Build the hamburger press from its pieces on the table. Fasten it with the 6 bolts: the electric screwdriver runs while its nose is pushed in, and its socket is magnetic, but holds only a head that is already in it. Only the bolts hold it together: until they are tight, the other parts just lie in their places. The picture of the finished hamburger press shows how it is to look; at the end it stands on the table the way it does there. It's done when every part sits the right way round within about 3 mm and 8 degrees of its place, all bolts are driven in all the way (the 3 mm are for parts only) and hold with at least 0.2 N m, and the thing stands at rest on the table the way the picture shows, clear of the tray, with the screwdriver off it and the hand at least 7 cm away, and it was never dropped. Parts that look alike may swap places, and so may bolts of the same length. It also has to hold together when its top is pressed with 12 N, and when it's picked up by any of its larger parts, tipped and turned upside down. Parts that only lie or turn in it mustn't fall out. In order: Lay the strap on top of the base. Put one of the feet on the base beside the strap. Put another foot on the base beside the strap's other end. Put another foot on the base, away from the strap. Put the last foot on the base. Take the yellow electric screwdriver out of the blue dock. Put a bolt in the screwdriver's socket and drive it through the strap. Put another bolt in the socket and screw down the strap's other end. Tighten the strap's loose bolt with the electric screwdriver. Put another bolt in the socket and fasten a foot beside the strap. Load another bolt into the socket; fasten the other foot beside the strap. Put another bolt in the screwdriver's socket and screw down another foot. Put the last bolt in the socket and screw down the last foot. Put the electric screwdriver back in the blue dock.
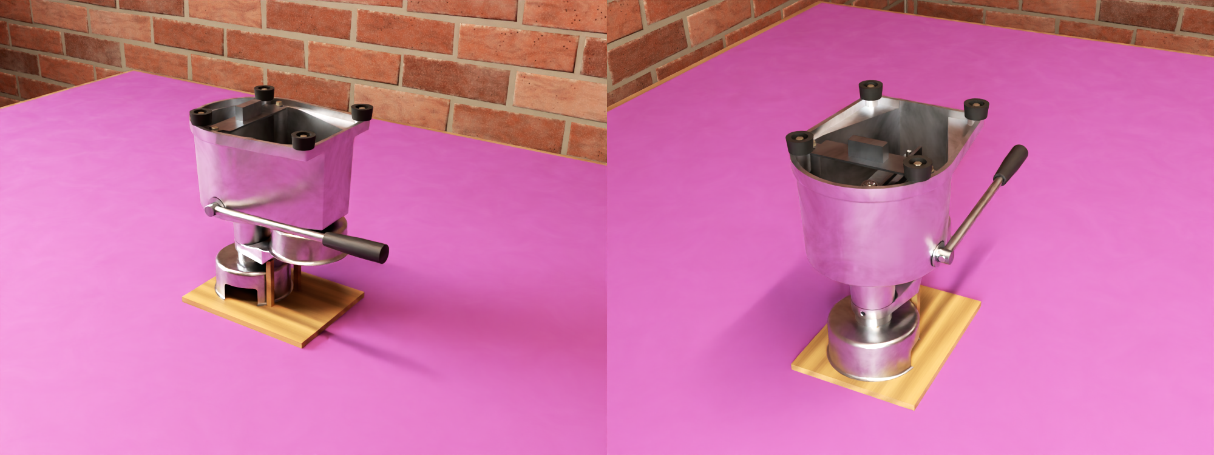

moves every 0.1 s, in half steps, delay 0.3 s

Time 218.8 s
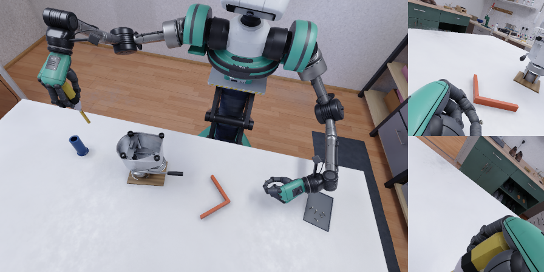C553 R408623376500600497476497403026t516523624i524565625m506565626r490543556l478542551e425627467 L568692344432553551565511575000t518459605i519447607m507455563r489457556l478458551e645665415

R602492479498490499500 L420490514523492528500e457530507
R600502481498490499500 L420488512523492528500
R600506481498490499500 L421486515522490528500
R602508479498490499500 L419484516522490528500
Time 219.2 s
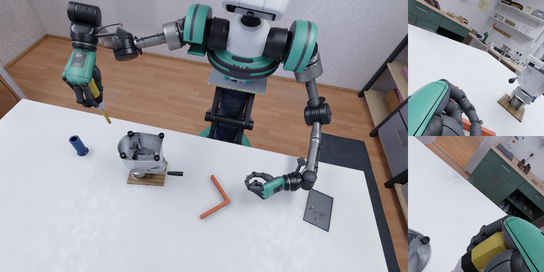C553 R430618371500600496483496402026t516523624i524565626m506565626r490543556l478542551e427628458 L550689347421529554558511580000t518459605i519447607m507455563r489457556l478458551e636673417

R603506478498490499500 L416484517524492526500
R601504477498490499500e522504455 L419486516522492526500
R602504475498488499500 L428488515519492522500
R604504476498490499500 L444488511514494518500
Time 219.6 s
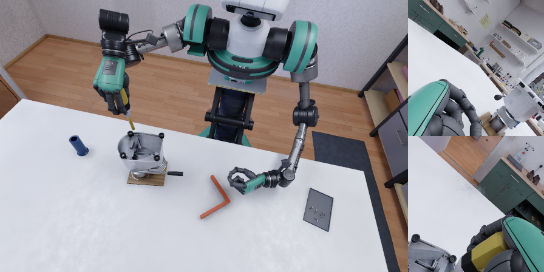C553 R451620367500600495490495401026t516524624i524565626m506565626r490543556l478542551e430631451 L532685350414504551551508585000t518459606i519447607m507455563r489457556l478458551e626679419

R603504478500490500500t501528491 L461490506510496513500
R601504477498490499500 L478494502506498507500
R602506479498490499500m500488495 L491498501503498503500
R603508482498490499500
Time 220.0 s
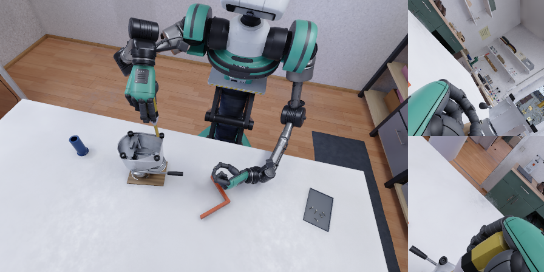C553 R472621361501600494497494400026t516524624i524565625m506564626r490543556l478542551e436632440 L518681352413484547547504588000t518459606i519447607m507455563r489457556l478458551e614683423

R602508481497490501500t503528491
R602506479497490501500
R603504478498490499500 L502500501
R592508478498490499500
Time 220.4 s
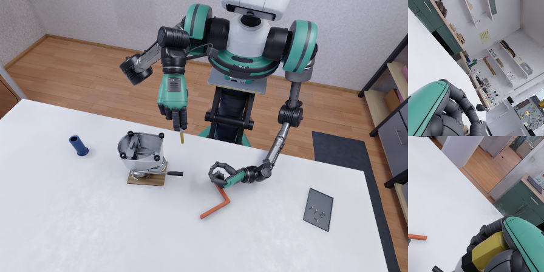C553 R491623357501600494504494400026t515524624i524565625m506565626r490543556l478542551e444633429 L516681352413481546546503589000t518459606i519447607m507455563r489457556l478458551e612684424

R574516481498492499500
R547522490
R522522498498498499500
R506516502
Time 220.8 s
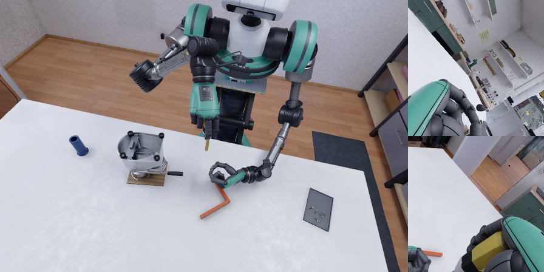C553 R514625352501600493512493401026t515524624i524565625m506565626r490543556l478542551e455632419 L517681352413481545546503589000t518459606i519447607m507455563r489457556l478458551e612684424

hold
hold
hold
Ri497484494
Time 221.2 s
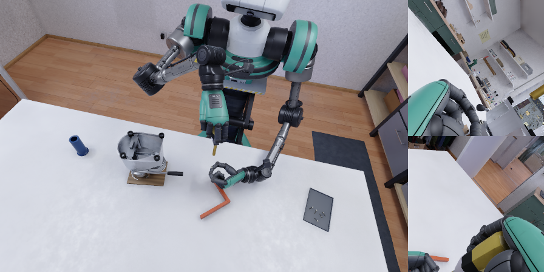C553 R518630351501600492513492401026t515524624i524565625m506565626r490543556l478542551e458634417 L516681352413481545546503589000t518459606i519447607m507455563r489457556l478458551e612684424

hold
hold
hold
hold
Lt500495498
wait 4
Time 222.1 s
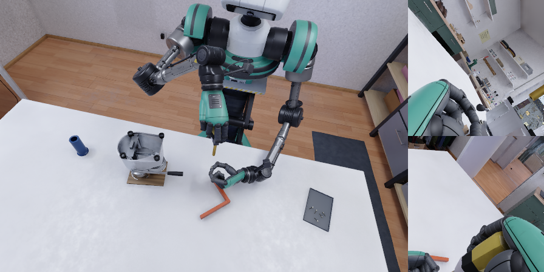C553 R518630351501600492513492401026t515524624i524565625m506565626r490543556l478542551e458634417 L516681352413481545546503589000t518459606i519447607m507455563r489457556l478458551e612684424

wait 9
R499498502
R499504502500494500500
R499514502498488499500
R501528503496480500500
R500540504494474500500
R499546504494470500500e472530534
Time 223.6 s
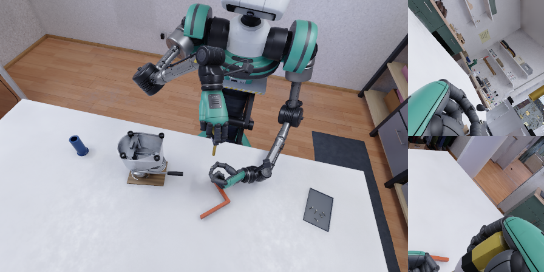C553 R518630351501600492514492401026t515524624i524565625m506565626r490543556l478542551e457635418 L517681352413481545546503589000t518459606i519447607m507455563r489457556l478458551e612684424

R499546504494470498500
R499536502496476499500m500488494
R501522503498484499500
R501508503498492499500
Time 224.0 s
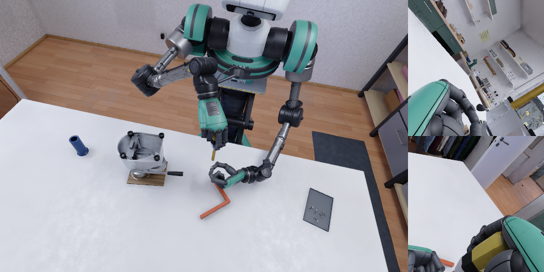C553 R518637351502599489529489405026t515524624i524565625m506565626r490543556l478542551e453641423 L517681352413481545546503589000t518459606i519447607m507455563r489457556l478458551e612684424

Rm500488495
hold
hold
hold
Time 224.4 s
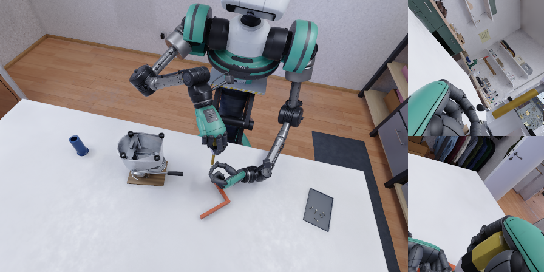C553 R518644352505599487543487411026t515524624i524565625m506565625r490543556l478542551e451644427 L516681352413481545546503589000t518459606i519447607m507455563r489457556l478458551e612684424

Rt504528491
hold
hold
Rt503528491
hold
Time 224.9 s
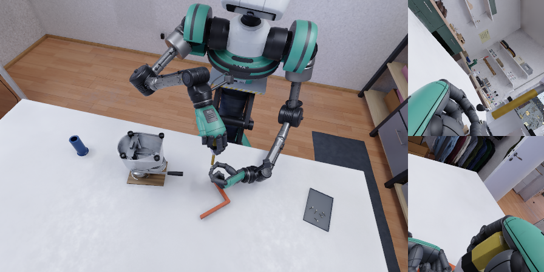C553 R518644352505599487543486411026t515524624i524565625m506565625r490543556l478542551e451644427 L516681352413481545546503589000t518459606i519447607m507455563r489457556l478458551e612684424

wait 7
R500498500
R500502500t502528491
R500506500
R502510501
R502512501
R501514503t503528491
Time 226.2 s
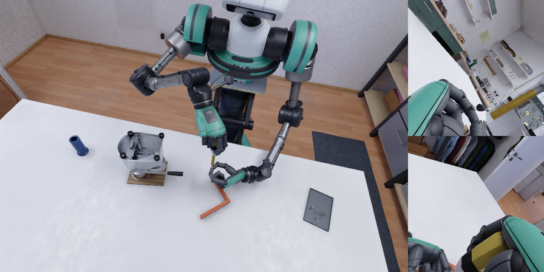C553 R518645351505599487543486411026t515523624i524565625m506564625r490543556l478542551e451644427 L516681352413481545546503589000t518459606i519447607m507455563r489457556l478458551e612684424

R499514502
hold
hold
R499496502
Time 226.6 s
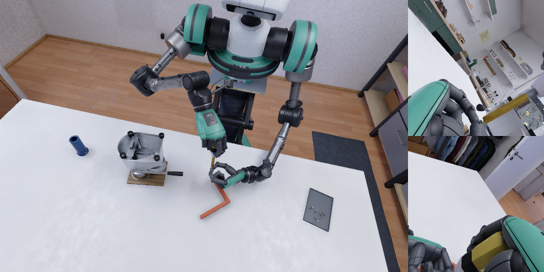C553 R518648351505599487543486411026t515523624i524565625m506565625r490543556l478542551e451646428 L516681352413481545546503589000t518459606i519447607m507455563r489457556l478458551e612684424

hold
hold
hold
hold
